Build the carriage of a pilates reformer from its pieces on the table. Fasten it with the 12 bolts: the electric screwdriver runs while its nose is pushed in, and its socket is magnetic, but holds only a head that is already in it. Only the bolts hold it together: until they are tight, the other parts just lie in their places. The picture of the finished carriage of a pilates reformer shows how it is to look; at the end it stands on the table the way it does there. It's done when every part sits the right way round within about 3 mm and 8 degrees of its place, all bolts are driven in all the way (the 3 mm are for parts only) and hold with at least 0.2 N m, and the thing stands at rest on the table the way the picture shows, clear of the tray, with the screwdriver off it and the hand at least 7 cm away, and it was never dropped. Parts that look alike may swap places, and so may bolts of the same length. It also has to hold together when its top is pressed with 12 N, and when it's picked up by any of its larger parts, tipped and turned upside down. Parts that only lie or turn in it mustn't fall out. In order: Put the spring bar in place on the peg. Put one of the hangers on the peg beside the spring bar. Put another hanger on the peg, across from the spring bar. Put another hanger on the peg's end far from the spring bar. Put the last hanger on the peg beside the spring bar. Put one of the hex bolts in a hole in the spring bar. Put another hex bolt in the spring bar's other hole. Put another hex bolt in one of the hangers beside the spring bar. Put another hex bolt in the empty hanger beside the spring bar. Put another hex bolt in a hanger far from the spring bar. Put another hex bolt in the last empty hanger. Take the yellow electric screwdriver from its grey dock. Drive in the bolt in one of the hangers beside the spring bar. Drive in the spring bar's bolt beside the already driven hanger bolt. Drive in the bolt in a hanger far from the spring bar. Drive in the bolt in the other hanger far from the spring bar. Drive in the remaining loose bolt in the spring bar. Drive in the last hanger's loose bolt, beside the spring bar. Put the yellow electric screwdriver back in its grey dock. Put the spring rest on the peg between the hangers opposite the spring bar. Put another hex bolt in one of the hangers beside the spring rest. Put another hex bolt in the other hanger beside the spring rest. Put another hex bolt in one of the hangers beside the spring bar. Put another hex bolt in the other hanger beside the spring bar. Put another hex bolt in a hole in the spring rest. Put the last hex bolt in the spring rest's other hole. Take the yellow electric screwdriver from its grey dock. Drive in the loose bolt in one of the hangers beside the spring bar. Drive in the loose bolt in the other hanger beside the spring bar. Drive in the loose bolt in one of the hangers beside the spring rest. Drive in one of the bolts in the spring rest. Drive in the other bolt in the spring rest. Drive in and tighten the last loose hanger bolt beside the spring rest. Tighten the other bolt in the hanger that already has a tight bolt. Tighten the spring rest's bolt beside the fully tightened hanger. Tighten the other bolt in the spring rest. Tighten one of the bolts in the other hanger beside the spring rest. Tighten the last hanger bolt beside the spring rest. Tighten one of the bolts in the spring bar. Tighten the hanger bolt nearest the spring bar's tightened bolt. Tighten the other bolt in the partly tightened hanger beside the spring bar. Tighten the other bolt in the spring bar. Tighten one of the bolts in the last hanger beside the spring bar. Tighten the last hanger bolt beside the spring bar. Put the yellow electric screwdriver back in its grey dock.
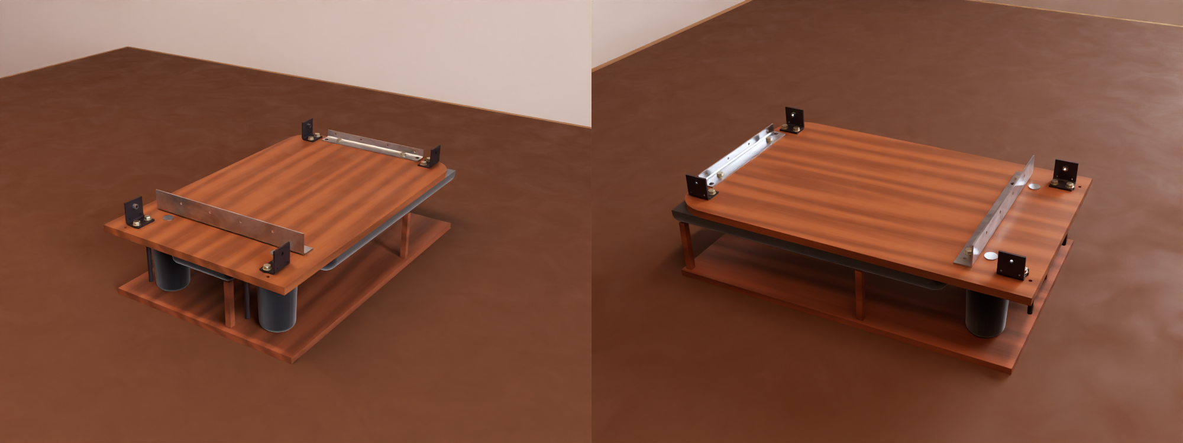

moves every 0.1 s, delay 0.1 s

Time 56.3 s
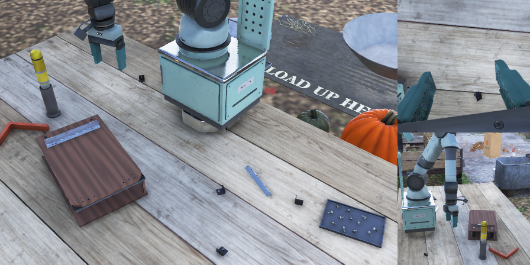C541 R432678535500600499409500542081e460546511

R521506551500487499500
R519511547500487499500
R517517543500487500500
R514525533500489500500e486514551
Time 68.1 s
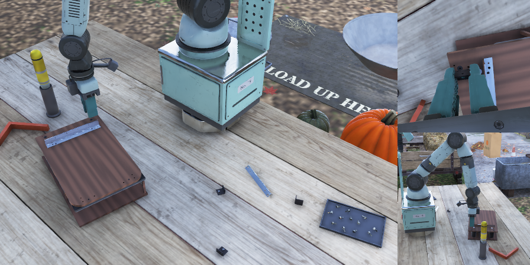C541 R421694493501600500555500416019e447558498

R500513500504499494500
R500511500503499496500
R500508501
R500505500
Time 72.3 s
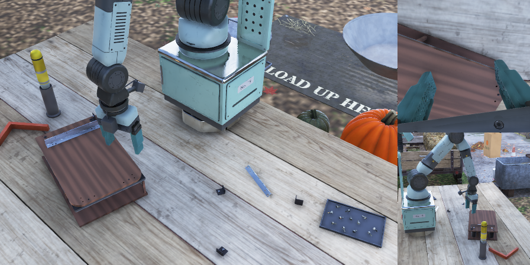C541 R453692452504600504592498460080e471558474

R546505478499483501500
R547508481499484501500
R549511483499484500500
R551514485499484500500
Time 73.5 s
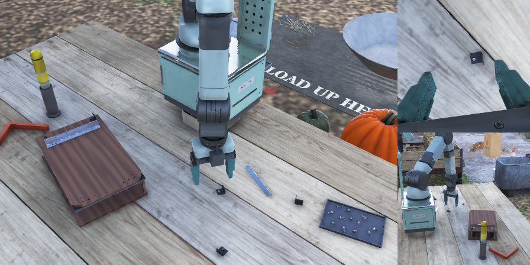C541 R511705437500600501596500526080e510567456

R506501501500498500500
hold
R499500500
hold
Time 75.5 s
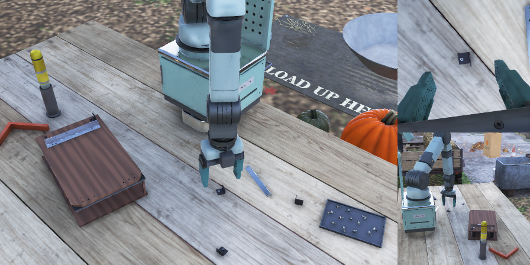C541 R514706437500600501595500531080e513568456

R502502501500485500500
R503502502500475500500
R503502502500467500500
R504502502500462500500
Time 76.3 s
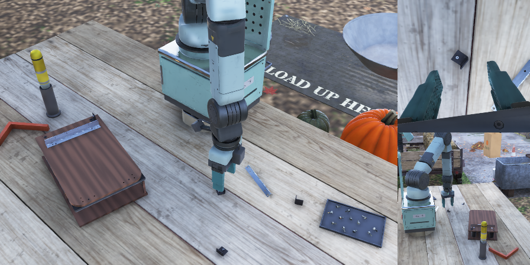C541 R517708438499600500541500591054e512569455

R505505502500461500460
R504507502500463500467
R503510501500470500500
R502513500500480500500
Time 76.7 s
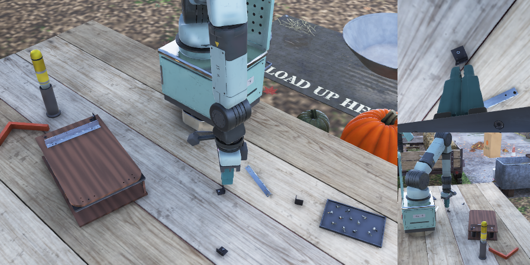C541 R519711439499600500488500599000e513571453

R500515500500489500500
R500511500
R500506500
hold
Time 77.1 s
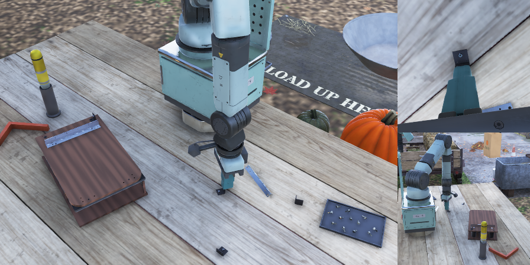C541 R519716439499600500474500597000e515576451

hold
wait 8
R500501500
R501501501
R502501501
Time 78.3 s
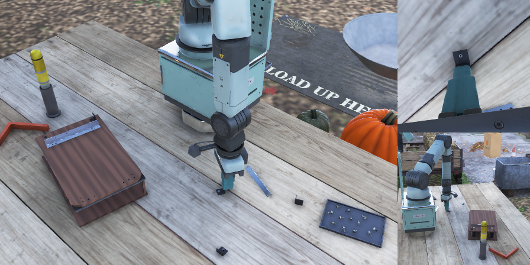C541 R519716439499600500474500597000e515576450

R503502501
R504503501
R504503501
R503504501
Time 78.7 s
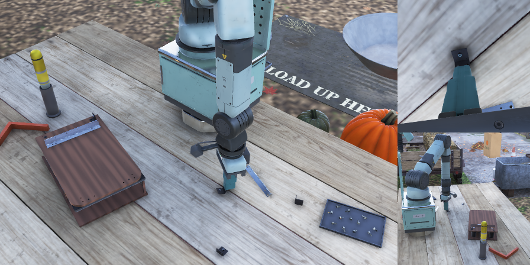C541 R521716439499600500474500597000e517577450

R501505501
R500505500
R501504500
R501503500
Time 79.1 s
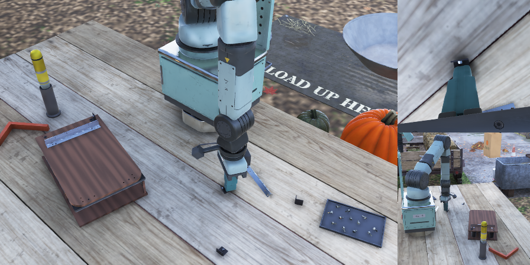C541 R521718440499600500474500597000e518578450

R500503500
R500502500
hold
R500498501
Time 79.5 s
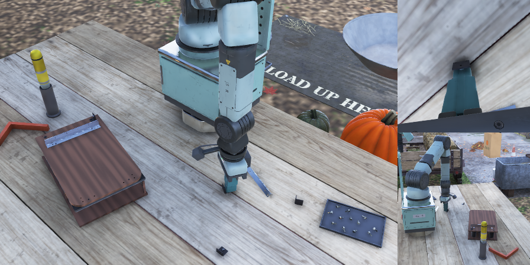C541 R521719440499600500474500597000e519579449

R500497501500500500532
R500498500
hold
hold
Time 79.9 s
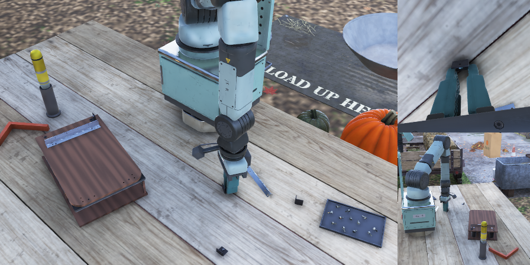C541 R521718440499600500474500597022e519579450

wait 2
R499500500
R498500499
R496500499
R495500498
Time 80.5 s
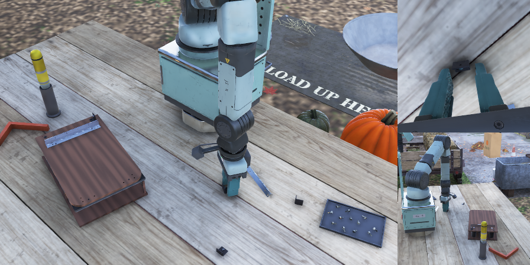C541 R521718440499600500474500597032e518579449

R493500498
R494500498
R496500499
R498500500
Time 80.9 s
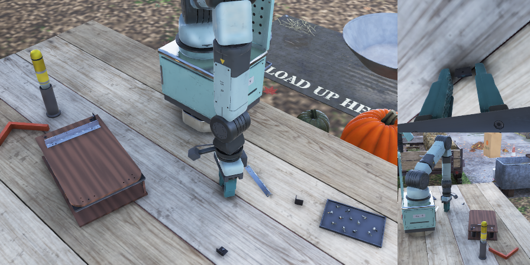C541 R519718439499600500474500597032e516579449

hold
hold
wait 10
R500500500500500500468
hold
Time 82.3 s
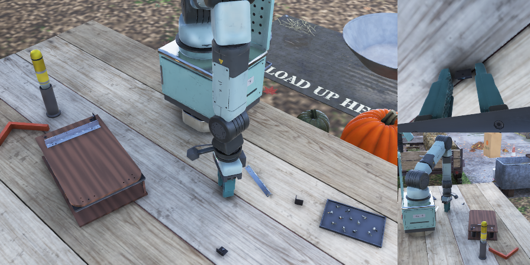C541 R518718439499600500474500597032e516579449

hold
hold
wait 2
R500499500
R500495500500501500500
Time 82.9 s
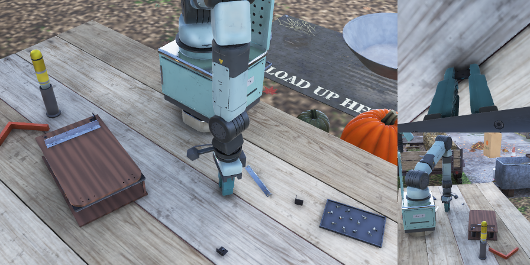C541 R518718439499600500474500597019e516579449

R498488500500505500500
R495477500500513500500
R491467500500523500500
R489461500500532500500
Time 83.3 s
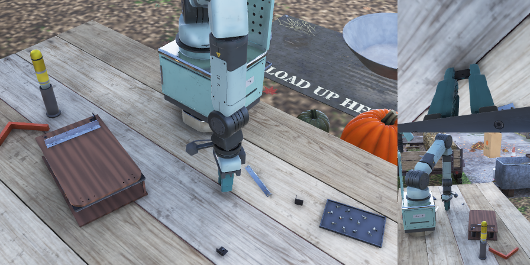C541 R517714439499600500483500598019e513574451

R488459500500538500500
R487456499500541500500e484465531
R485456499501541500500
R483456499501541499500
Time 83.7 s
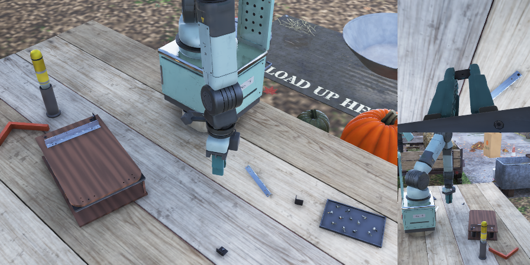C541 R513697439499600500532501595019e506560462

R479462499500540499500
R472470498500541500500e495482525
R464480497501542500500
R459490497501542500500
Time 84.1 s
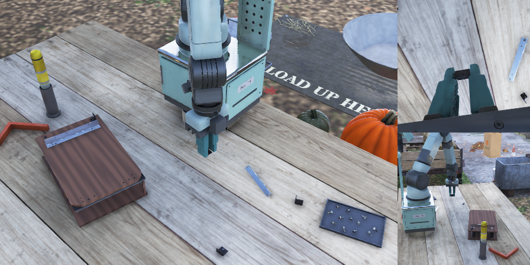C541 R504681438500600500579500561019e501549475

R455497498500541500500
R453500498500541501500
R454503499500540501500
R454506499500541500500
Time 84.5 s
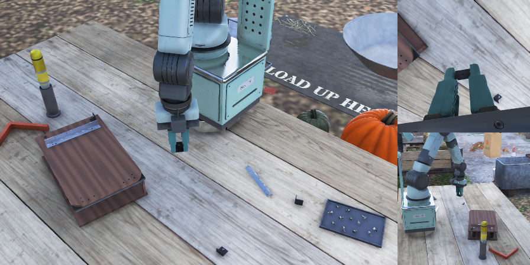C541 R486678437500600501600500506019e496549476

R454511498500542500500
R460518498500540500500
R465525498500539501500
R471529499500536501500
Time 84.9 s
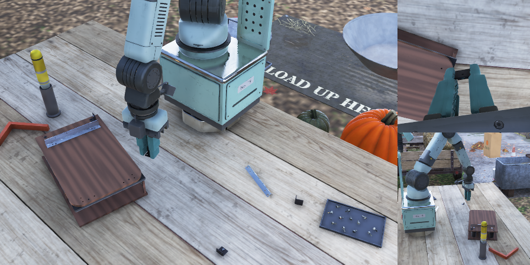C541 R468683436501600501586500449019e489553471

R477529500500531500500
R486521500499520500500
R493511499499510501500
R497504500
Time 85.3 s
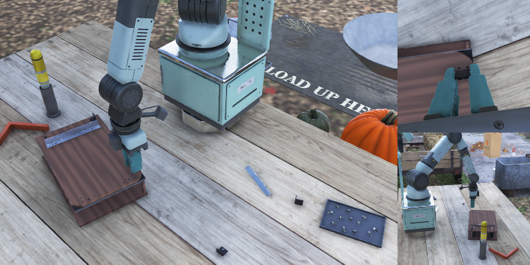C541 R458694436501600501557500418019e483562464

hold
hold
R501500500
hold
hold
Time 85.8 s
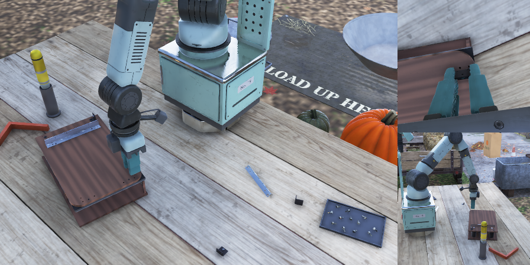C541 R458695436500600500555500416019e483563463

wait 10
R500503500500500499500
R501509500
R501512500501500499500
R501511500
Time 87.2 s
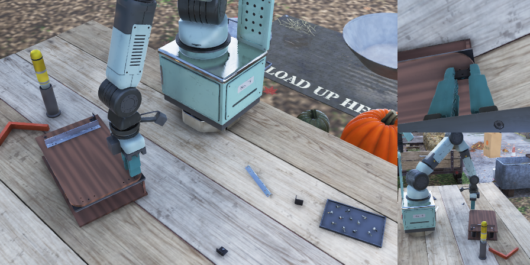C541 R458697436501600501555500417019e482564462

R500508500
R500505500
hold
R500501500
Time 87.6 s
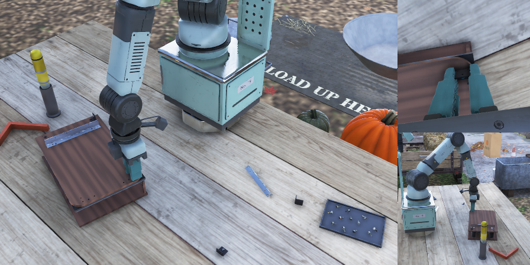C541 R458700436501600501555500417019e481567460

R500501500
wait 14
R500501500500500499515
R500501500500500499508
hold
hold
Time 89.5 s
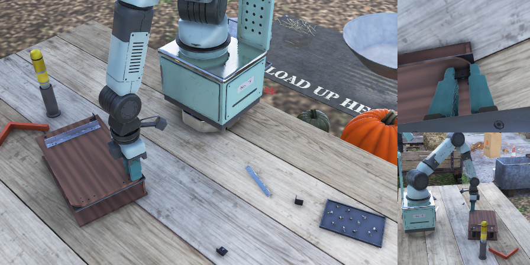C541 R458700436502600501555500417019e480567460

hold
hold
hold
hold
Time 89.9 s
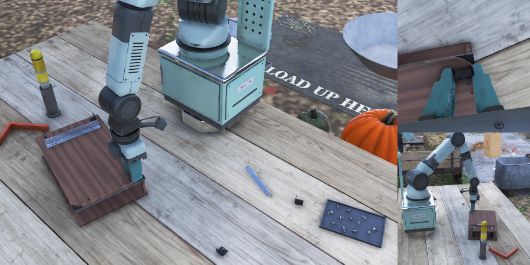C541 R458700436502600501555500417027e480567460

R500499500
R500496500
R501491499
R502485498
R506482495500499500500
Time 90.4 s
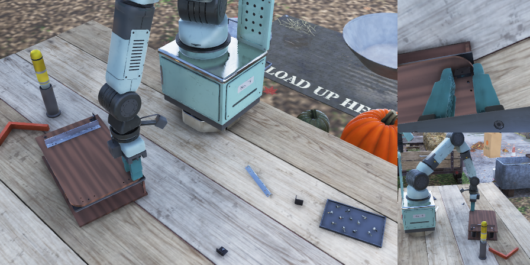C541 R458698436502600501555500417027e480566461

R514483490500496501500
R524486482500493501500
R532492474500492500500
R538498469500490500540
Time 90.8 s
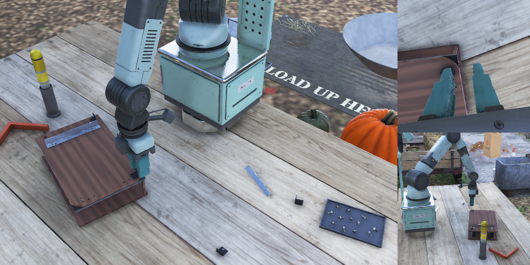C541 R465692430501600501560500420027e488562463

R540504467500489500540
R542508466500489500540
R541510467499490500540
R541512468499489500534
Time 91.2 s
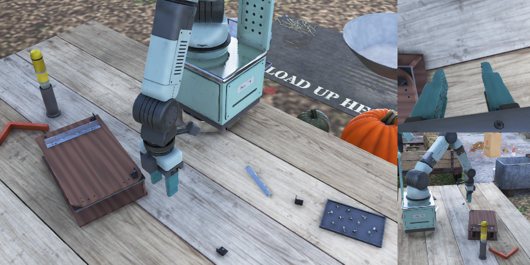C541 R482693417501600502571500430054e499565458

R538513469500489500500
R538515468500489500500
R537518468499489500500
R537519469499490500500
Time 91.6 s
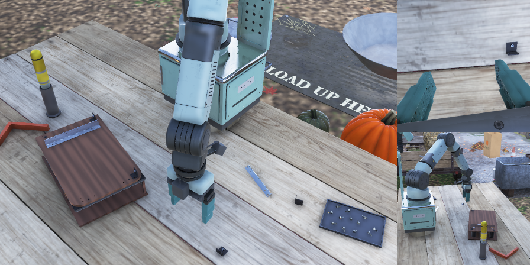C541 R497699404501600502581500442081e508573452

R536518470500490500500
R530514473500491500500
R522510480499493500500
R513506489499496500500
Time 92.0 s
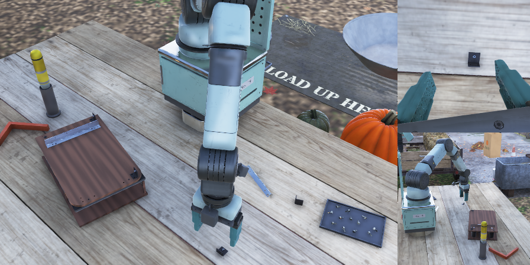C541 R511706392500600502588501453081e516585446

R507503495
hold
R500500500
hold
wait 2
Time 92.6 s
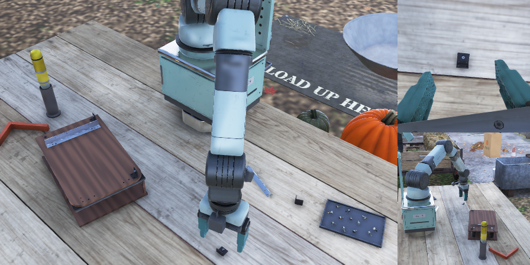C541 R514707390500600501590500456081e518587445

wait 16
R500500500500498500500
R500499501500492500500
R500499501500484500500
R500500499500474500500
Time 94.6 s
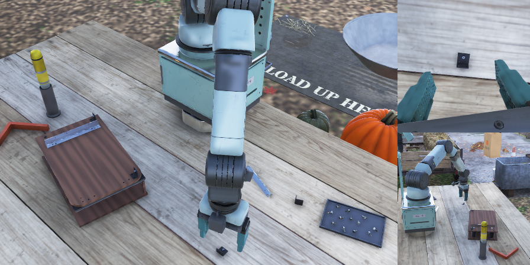C541 R513707390500600501591500460081e517587445

R499502498500465500500
R498502498500461500500
R498501499500460500460
R498501498500460500460
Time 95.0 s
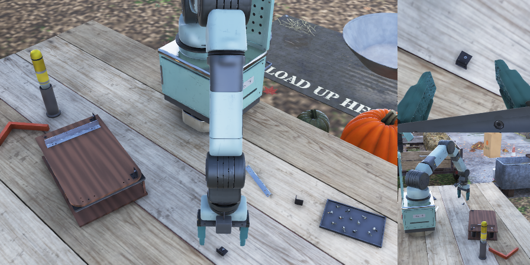C541 R513707390500600501600500503081e512587444

R498501498500458500460
R498502498500459500460
R498502498500459500460
R498502498500460500460
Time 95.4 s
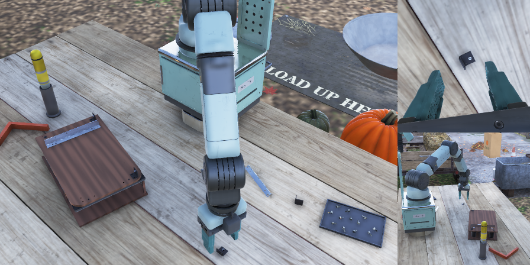C541 R513708389500600501581500558049e506588443

R498502498500460500465
R498502498500459500500
R498502498500458500500
R499502498500459500500
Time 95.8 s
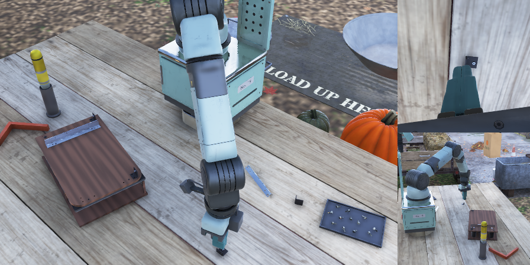C541 R512709389499600501536500593000e500590443

R499502499500460500500
R499502499500460500500
R498502499500459500500e488505500
R499502498500460500500
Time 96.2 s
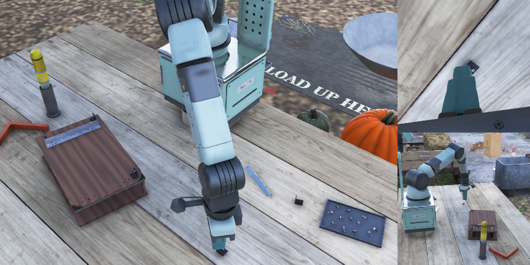C541 R511709388499600500479499598000e494592442

R499503499500463500500
R498507499500470499500
R499510500500479499500
R500513500500488500500
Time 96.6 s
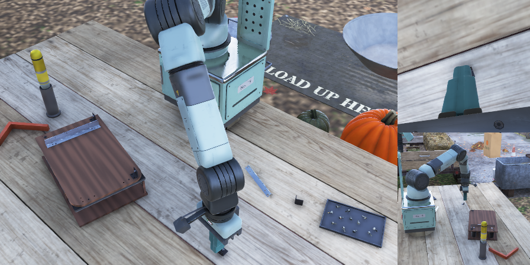C541 R510711388500600500434500575000e489595442

R501511499
R500508500500499500500
R499503500
hold
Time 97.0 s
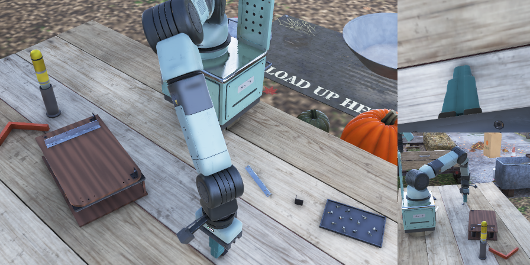C541 R510715388500600500426500567000e489599441

R500501500
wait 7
R500501500
R500502500
R499502499
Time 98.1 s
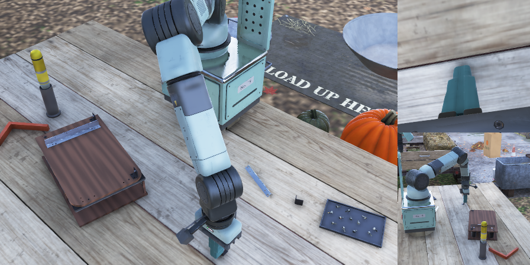C541 R510716388500600500426500567000e488599441

R498502497
R497502497
R497503497
R498504498
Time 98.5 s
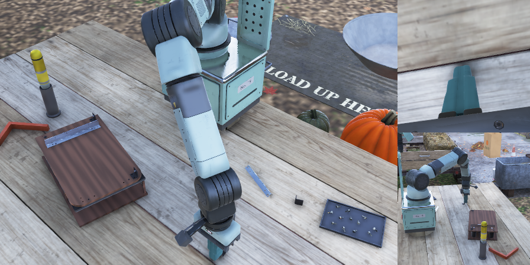C541 R510716387500600500426500567000e488600441

R499504499
R500505500
R500505500
R500504499
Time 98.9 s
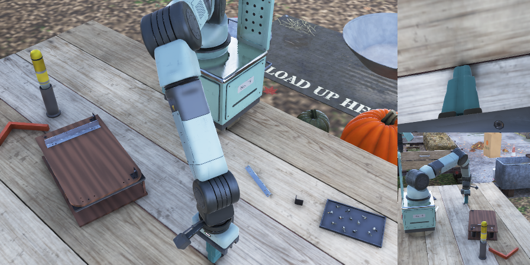C541 R509718386500600500426500567000e488602440

R500504499
hold
hold
R500499500
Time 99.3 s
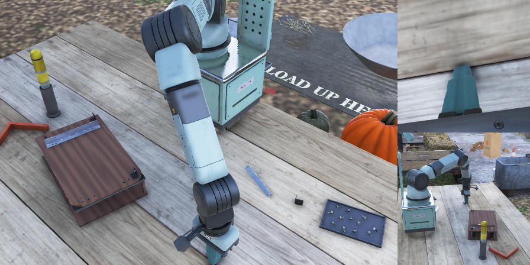C541 R509719386500600500426500567000e488603440

R500497500500500500532
hold
hold
hold
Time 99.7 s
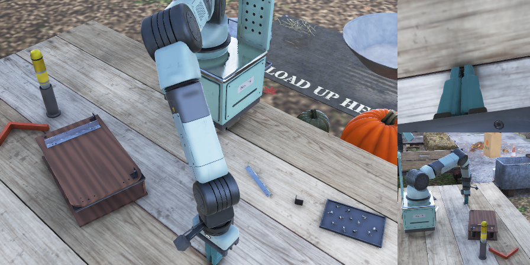C541 R509718386500600500426500567012e488603440

hold
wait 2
R501500501
R502500502
R504500505
